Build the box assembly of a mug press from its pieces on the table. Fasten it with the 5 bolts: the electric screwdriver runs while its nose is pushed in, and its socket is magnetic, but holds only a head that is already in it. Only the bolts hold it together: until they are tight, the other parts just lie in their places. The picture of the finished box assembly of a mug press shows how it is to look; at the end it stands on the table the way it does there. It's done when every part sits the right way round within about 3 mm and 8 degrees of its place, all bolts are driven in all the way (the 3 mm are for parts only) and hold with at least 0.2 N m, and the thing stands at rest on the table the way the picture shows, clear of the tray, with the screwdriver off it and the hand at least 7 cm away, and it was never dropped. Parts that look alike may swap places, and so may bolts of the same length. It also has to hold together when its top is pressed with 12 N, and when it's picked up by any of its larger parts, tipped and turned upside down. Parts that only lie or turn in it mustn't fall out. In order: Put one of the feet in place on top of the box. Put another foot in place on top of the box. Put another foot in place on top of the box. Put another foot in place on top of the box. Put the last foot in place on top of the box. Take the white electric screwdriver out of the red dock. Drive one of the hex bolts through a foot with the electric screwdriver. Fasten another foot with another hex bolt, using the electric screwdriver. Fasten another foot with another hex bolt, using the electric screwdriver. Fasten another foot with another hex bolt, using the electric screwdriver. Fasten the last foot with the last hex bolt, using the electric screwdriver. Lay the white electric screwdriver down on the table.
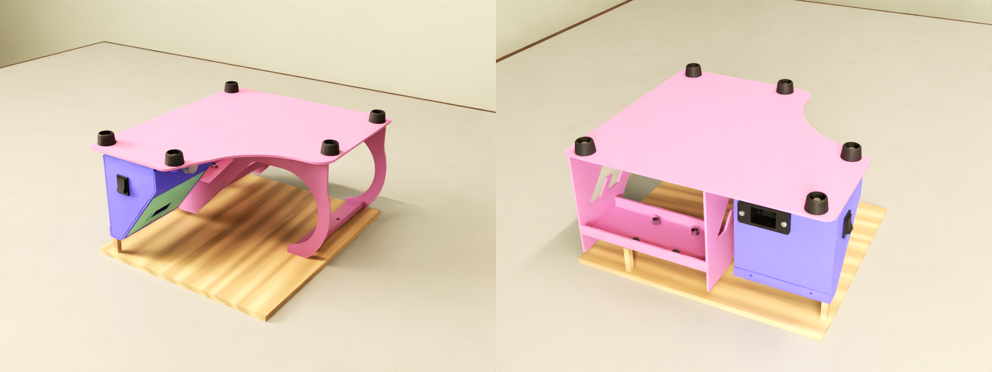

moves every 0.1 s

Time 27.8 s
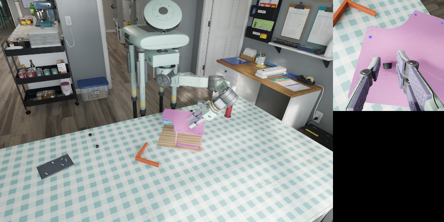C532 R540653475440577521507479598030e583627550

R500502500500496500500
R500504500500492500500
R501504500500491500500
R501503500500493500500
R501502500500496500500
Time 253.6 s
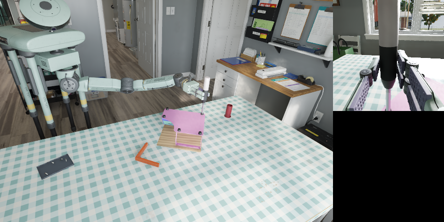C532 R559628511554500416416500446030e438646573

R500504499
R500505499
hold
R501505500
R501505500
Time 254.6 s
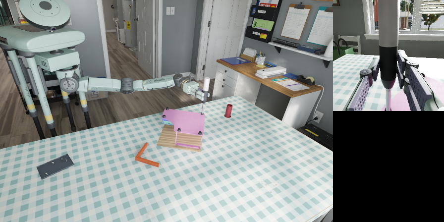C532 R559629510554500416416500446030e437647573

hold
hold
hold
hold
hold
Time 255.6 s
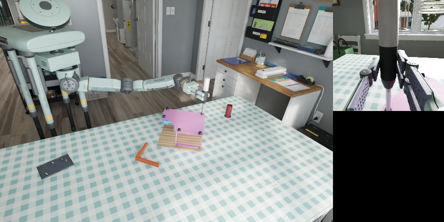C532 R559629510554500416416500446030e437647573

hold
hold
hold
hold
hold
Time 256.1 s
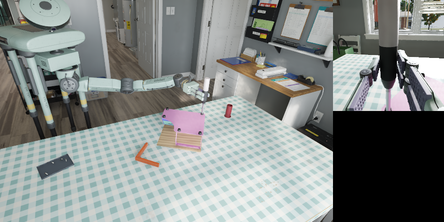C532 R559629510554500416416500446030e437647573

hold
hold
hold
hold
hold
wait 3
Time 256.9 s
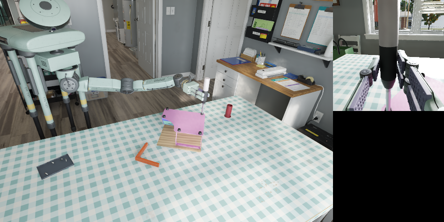C532 R559629510554500416416500446030e437647573

hold
hold
hold
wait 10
R500505499
hold
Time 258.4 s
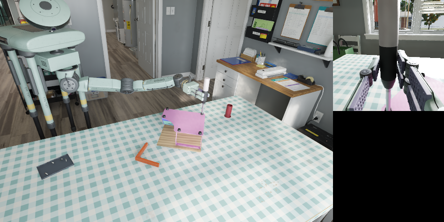C532 R558629510554500416416501446030e437647573

R501506500
hold
R501506499
hold
hold
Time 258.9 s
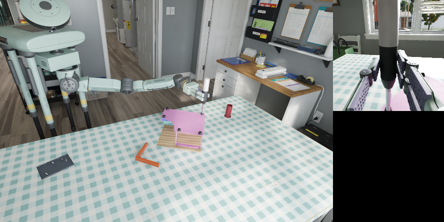C532 R559630510554500416416500446030e437647573

R501506499
hold
hold
hold
hold
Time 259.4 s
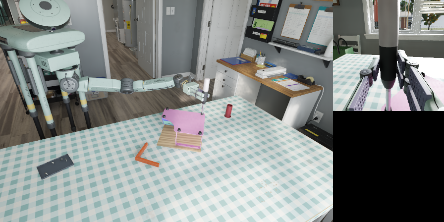C532 R559630510554500416416500446030e437647573

hold
hold
R501506499
hold
R500506500
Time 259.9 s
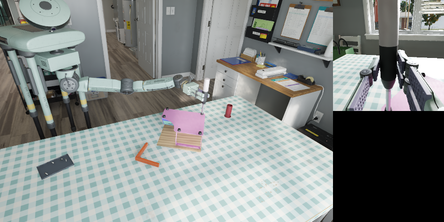C532 R559630510554499416416500446030e437648573

hold
hold
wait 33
R500504500
R501501500
R501498500
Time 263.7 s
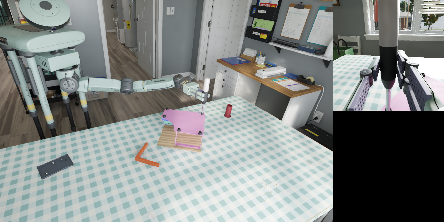C532 R559630510554499416416500446030e437647573

R500495501
R500490501
R499482501
R498475501
R499481501
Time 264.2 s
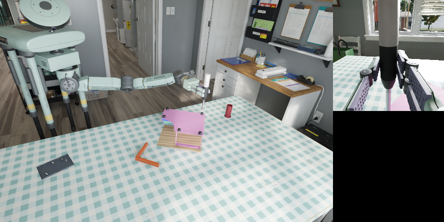C532 R558623511554500416416500446030e438643573

R500490500
hold
R499498500
hold
hold
hold
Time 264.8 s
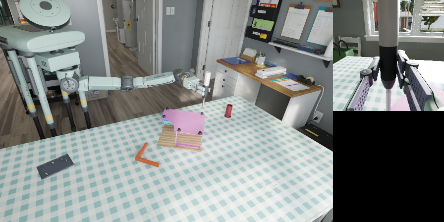C532 R558621511554500416416500446030e438642573

hold
R500499500
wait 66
R497499497502501499500
R492499493504502498500
R484499486507504497500
R475501478510507496500
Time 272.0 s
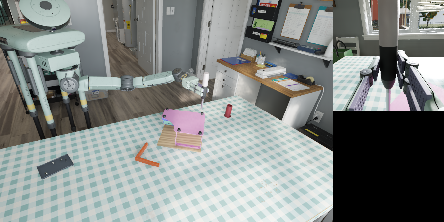C532 R556621509553503415415504448030e437643575

R465501471513510494500
R458502468514513493500
R453503469514514493500
R450504470513515493500
R448504472511515493500
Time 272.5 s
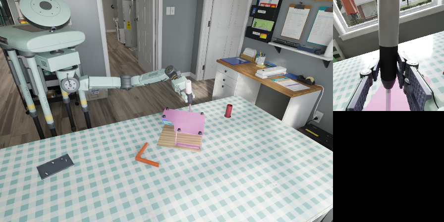C532 R531623492533520408408528473030e435645583

R449503474510515494500
R447504475509515495500
R448505475508514495500
R448504476507514496500
R446502477507515496500
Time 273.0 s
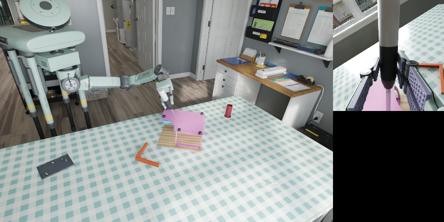C532 R503626480512533406408540502030e433646588

R445500479507515496500
R445501480506515496500
R445502480505515496500
R444503479505515496500
R443503479505515496500
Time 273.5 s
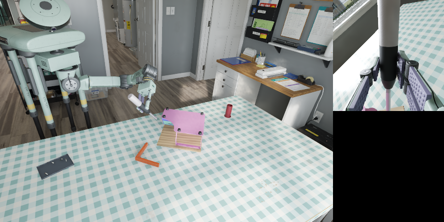C532 R472628469491544411417546531030e433645589

R444503479505515496500
R443504479505515496500
R445503481505514496500
R444504481505515496500
R447506482505515496500
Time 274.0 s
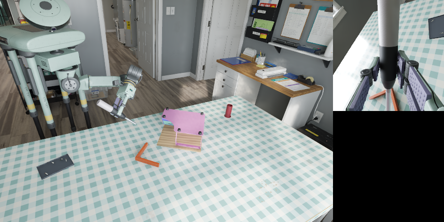C532 R441630460472554421433548556030e435642583

R448508483505516497500
R447509484505516497500
R449512485505515498500
R451514486506515498500
R453515486506515498500
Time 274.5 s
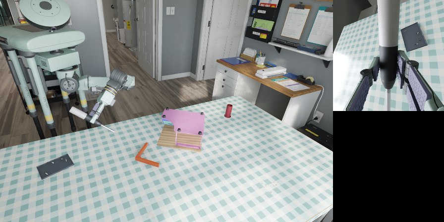C532 R416636453456562435453545575030e439639571

R453515485506515498500
R453516484507514499500
R453516483507514499500
R453518482507514499500
R456520483507514499500
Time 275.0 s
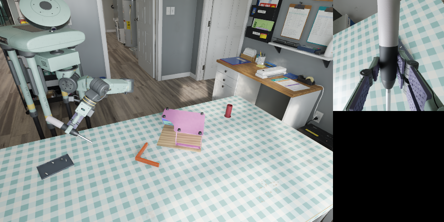C532 R387646444443572460480535592030e440636550

R458520483507513499500
R457518482508513499500
R456516482508512498500
R455516483508512498500
R455516483508511498500
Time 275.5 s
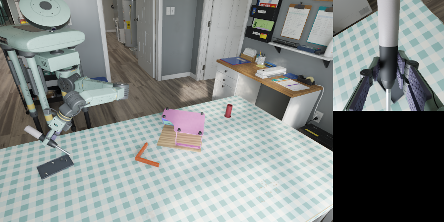C532 R366656436439578484502522598030e435633524

R457517482508510497500
R458518482508509497500
R460517483508508497500
R464515484507507497500
R470512486505505498500
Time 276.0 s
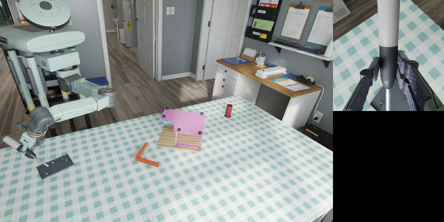C532 R340666427444582509522504597030e421631498

R479509490503503499500
R486506494502502499500
R492504497
hold
R500499500500500500500
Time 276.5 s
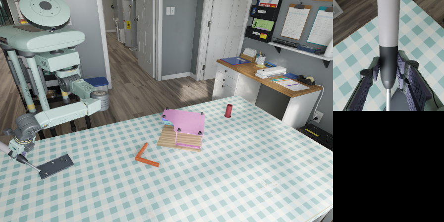C532 R333670424446583514525500597030e414631491

hold
hold
hold
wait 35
R502499501500502501500
R507500507500507501500
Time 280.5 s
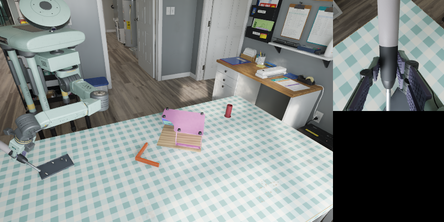C532 R333670424446583515527500596030e414632491

R512502512500512500500
R513502513501513500500
R512502510501511501500
R509504506500507500500
R505505502500503500500
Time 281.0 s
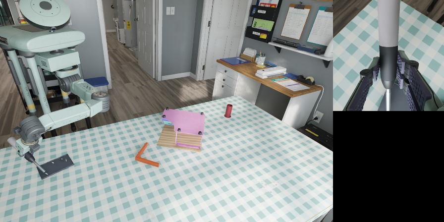C532 R340671429449583525545500589030e415634492

hold
hold
hold
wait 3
R502499498
R504498496501501500500
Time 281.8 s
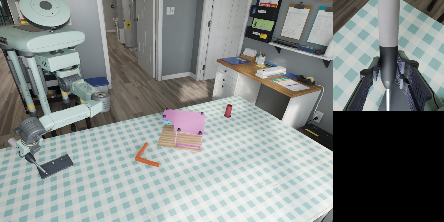C532 R341672429450583526545500589030e415634491

R505498494502501499500
R504499493503500498500
R500500489503493498500
R497501484502485499500
R498500480501480500500
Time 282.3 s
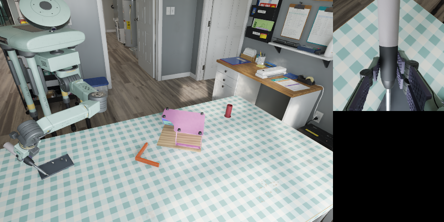C532 R341672423449583523533494594030e412633489

R500500477501476500500
R502500477501475500500e505495506
R504500479502477501500
R506499482502479501500
R508498485501482502500
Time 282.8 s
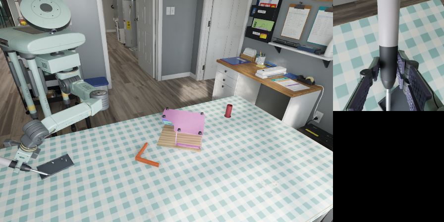C532 R342672411444582502491491599030e414631491

R509499494502489501500
R510499503505497501500
R511499508507502502500
R512499511508505503500
R513500512508505502500
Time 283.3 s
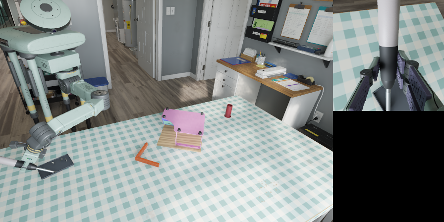C532 R348672414441580510489480597030e415631492

R513500511508505502500
R513499511509505503500
R513499511509506503500
R512500511508506502500
R512499512508505502500
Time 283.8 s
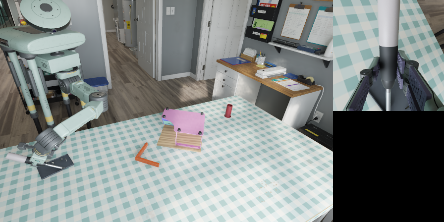C532 R355673419440576527499466594030e413633490

R512499512508505503500
R513499511508505503500
R511499509507505503500
R508499507506505502500
R505500506504505500500
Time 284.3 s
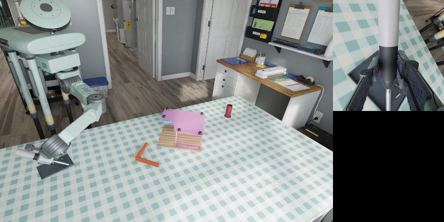C532 R361672424440568543509453588030e411635487

R503502504503504499500e495496495
R501504503503502496500
R499506501503501493500
R498507500502501493500
R499505500501500495500
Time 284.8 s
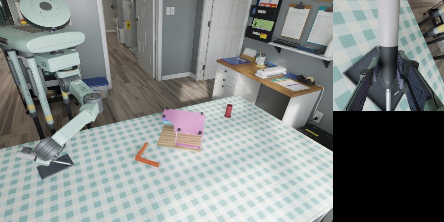C532 R360675425449571548508448585030e408633485

R501503501501500497500
hold
hold
R502500500500499500500
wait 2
R502500501
hold
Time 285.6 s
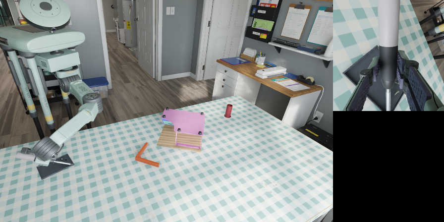C532 R360676425450572548507448585030e407632484

R502500499496496499500
R503500497492491497500
R504499496486486496500
R504499496481483494500
R503499498477483492500
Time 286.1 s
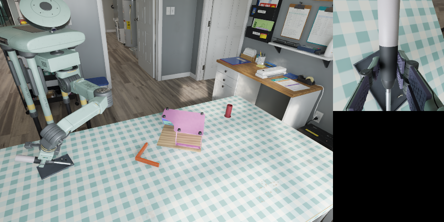C532 R361676423449584518484470594030e419630496

R503499500476485491500
R502499501475486491500
R502499502475487491500
R502499502475487490500
R501499502475486491500
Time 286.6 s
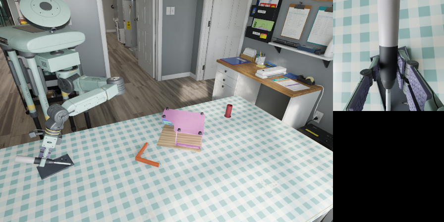C532 R361676424463588470461515591030e432622518

R501499502475486491500e508484530
R501500503476487491500
R501501502476487492500
R500501502476487492500e505526506
R499500502479488493500
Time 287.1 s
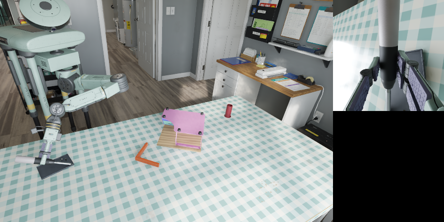C532 R361676424488568428449558563030e435621527

R500500501483490495500
R499498501490494499500
R497497500497498501500
R496497499506503503500
R494498499513507504500
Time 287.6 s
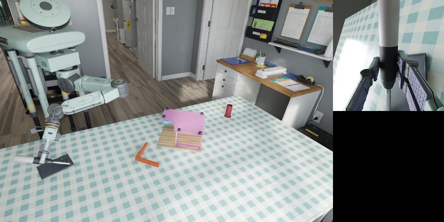C532 R359676424494561421447565554030e436628525

R493498500518510505500
R493497501522512506500e493466494
R492496501524514508500e495489490
R491494502525517510500e495505484
R491493504523517511500
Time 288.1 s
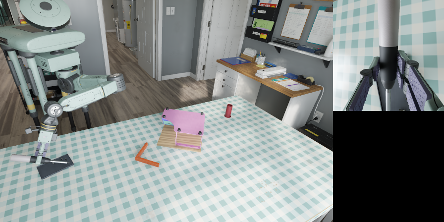C532 R356675425473585454458533585030e432618521

R493493504517513509500
R495495503510508506500
R498498502505504503500
hold
hold
hold
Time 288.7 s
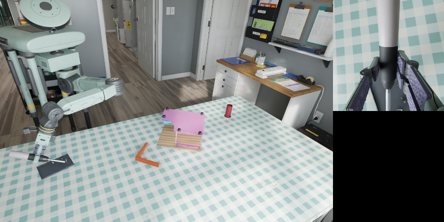C532 R354673426460588475469512594030e431622515

hold
hold
R500499500
hold
hold
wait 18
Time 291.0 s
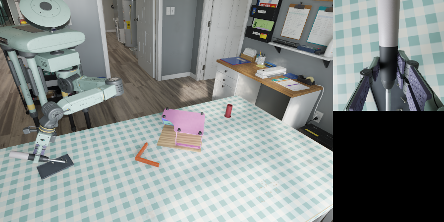C532 R354673426460588475469512594030e431622515

hold
hold
hold
hold
hold
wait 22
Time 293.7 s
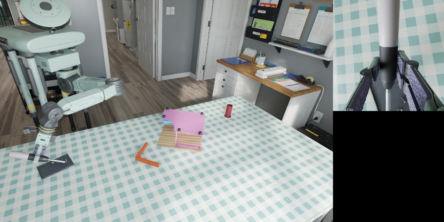C532 R354673426460588475469512594030e431622515

hold
hold
R506498499500498500500
R513496498500495499500
R524493498499492498500
R532490498499489496500
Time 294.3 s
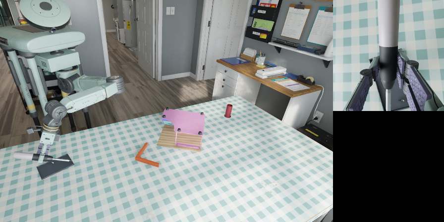C532 R359672425463589472462513592030e432620518

R540487497498485496500
R548484497497482496500
R555484497496481496500
R558485497496481496500
R558485498495481497500
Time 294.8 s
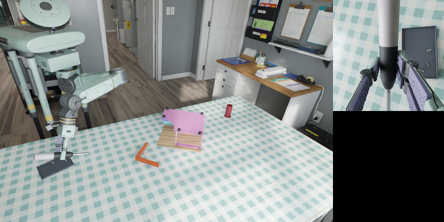C532 R389663422483588457434523572030e434612531

R555484500494481497500
R554483501494482497500
R556482501493483498500
R557480501492484499500
R559478503492483499500
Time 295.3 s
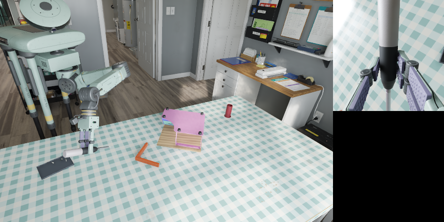C532 R417655421500583444417531546030e436608544

R554478505492484500500
R554477508491485500500
R554479510490485500500
R554480511489485500500
R554480511489486501500
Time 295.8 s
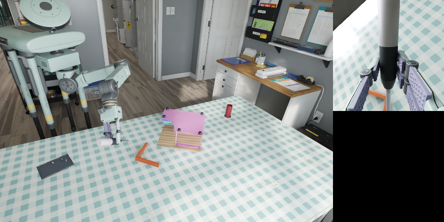C532 R449643425519571432407535511030e436608555

R552478512489487501500
R551476513488487501500
R551473513487487501500
R550475516487488502500
R551478520487489502500
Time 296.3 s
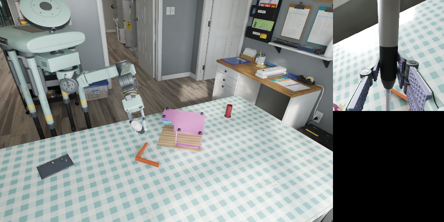C532 R478630431533556424406530482030e437611564

R552481522487489501500
R553483523486489501500
R551487522485491500500
R552489524485492499500
R552491525485492499500
